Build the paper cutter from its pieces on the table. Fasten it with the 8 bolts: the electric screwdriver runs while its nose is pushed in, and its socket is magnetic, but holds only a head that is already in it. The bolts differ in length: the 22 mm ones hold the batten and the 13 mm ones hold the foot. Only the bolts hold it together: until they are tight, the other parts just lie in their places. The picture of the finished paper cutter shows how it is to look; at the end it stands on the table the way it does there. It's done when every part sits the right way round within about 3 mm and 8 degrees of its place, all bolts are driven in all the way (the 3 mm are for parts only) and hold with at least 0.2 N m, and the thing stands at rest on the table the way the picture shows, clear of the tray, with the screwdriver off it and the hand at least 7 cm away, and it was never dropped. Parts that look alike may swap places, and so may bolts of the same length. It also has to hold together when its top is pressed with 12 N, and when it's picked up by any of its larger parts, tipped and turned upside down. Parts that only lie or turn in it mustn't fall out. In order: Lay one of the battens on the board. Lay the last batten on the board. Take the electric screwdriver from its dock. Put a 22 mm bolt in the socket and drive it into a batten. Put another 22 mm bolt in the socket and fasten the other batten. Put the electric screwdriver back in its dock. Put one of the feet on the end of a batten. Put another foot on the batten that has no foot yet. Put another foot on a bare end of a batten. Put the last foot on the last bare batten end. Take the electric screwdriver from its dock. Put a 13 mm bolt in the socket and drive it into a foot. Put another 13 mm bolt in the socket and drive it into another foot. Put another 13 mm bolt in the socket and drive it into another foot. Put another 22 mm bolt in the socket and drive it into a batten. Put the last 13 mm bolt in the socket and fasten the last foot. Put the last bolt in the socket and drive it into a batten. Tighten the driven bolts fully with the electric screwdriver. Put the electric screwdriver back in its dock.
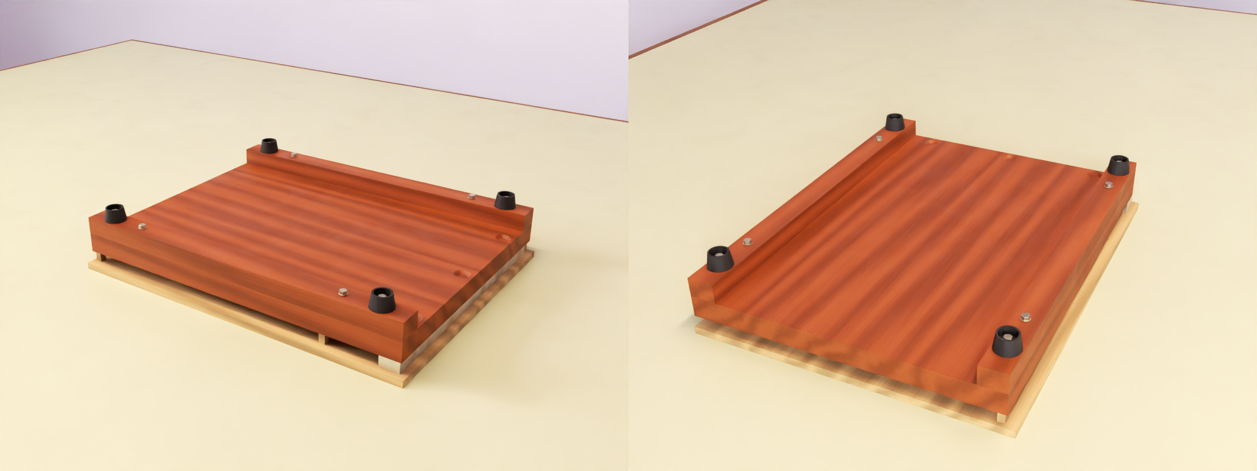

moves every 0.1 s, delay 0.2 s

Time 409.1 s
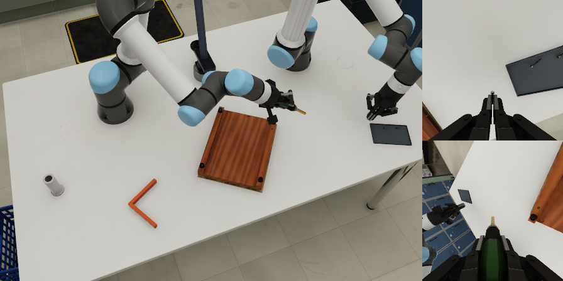C557 R560757455566570527425564517028 L645786464474596490590520461002

L480501503510466511500
L480501503510467511500
L478501502511467511500
R500499500 L479500502512468511500
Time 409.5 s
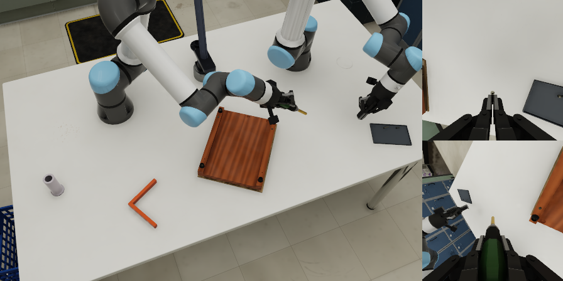C557 R561758455566570527425564517028 L636786465466593487592536514002

L478499503513468512500
L478499503513468512500
L478500503514469512500
L477501503515469513500
